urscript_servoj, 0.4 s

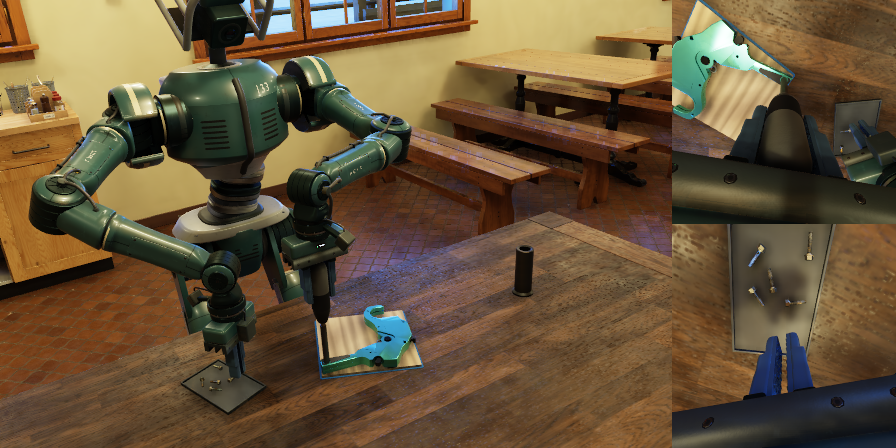R joints 79 39 -111 95 -102 63 21, 445 -189 51, 0 0 -100, -63 78 0, 7. L joints 79 5 -85 71 78 -90 65, 497 -26 184, 0 0 -100, 0 -100 0, 36. Torso joints 438. Base. Camera 1383 -444 740, -81 43 -39, 49 87 -7
servoj([1.3811, 0.6783, -1.9434, 1.6502, -1.7774, 1.1034, 0.3708]) # right
rq_move(239) # right
servoj([1.3750, 0.0935, -1.4778, 1.2411, 1.3679, -1.5790, 1.1401]) # left
rq_move(172) # left
set_torso([0.438])
set_base([0.000, 0.000, 0.0000])

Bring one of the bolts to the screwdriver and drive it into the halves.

servoj([1.3808, 0.6776, -1.9430, 1.6477, -1.7756, 1.1034, 0.3684]) # right
rq_move(235) # right
servoj([1.3686, 0.0923, -1.4820, 1.2361, 1.3651, -1.5731, 1.1370]) # left
rq_move(254) # left
